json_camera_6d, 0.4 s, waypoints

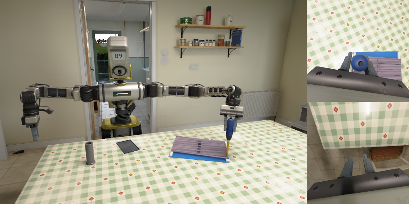R -604 179 959, 1 97 25, 43 23 -87, 30. L 394 141 962, -20 95 -24, -92 -10 38, 33. Base. Camera 554, 0 -97 -25
{"right": {"position": [-0.604, 0.179, 0.959], "rotation": [0.903, -0.113, 0.415, 0.430, 0.226, -0.874], "gripper": 0.030}, "left": {"position": [0.394, 0.141, 0.962], "rotation": [-0.337, -0.295, -0.894, -0.920, -0.098, 0.379], "gripper": 0.033}, "base": [0.000, 0.000, 0.000]}

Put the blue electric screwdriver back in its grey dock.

{"right": {"position": [-0.605, 0.179, 0.960], "rotation": [0.903, -0.113, 0.415, 0.430, 0.225, -0.874], "gripper": 0.030}, "left": {"position": [0.394, 0.135, 0.961], "rotation": [-0.338, -0.297, -0.893, -0.920, -0.095, 0.380], "gripper": 0.000}, "base": [0.000, 0.000, 0.000]}
